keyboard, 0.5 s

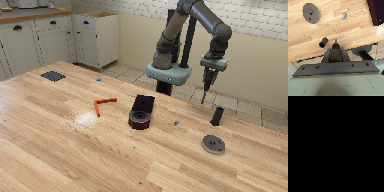R 346 382 786, 1 100 -1, -79 1 61, 30. Base. Camera 617, 4 53 85, 100 -8 0

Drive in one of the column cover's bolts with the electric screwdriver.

> a103 f11 w34 x30
